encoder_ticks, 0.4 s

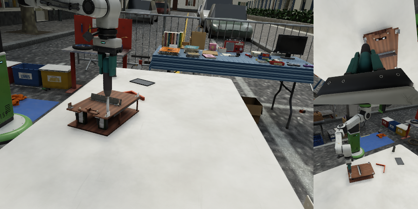R joints 77 79 -88 59 -101 86 90, 768 -422 1020, 0 0 -100, -95 31 0, 32. Torso joints 546. Base. Camera 1051 -1332 1266, -9 93 -36, 99 13 7
2924,2941,1049,2715,900,3025,3067,32,546,0,0,2048

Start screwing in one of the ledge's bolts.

2925,2941,1049,2716,900,3023,3068,0,546,0,0,2048
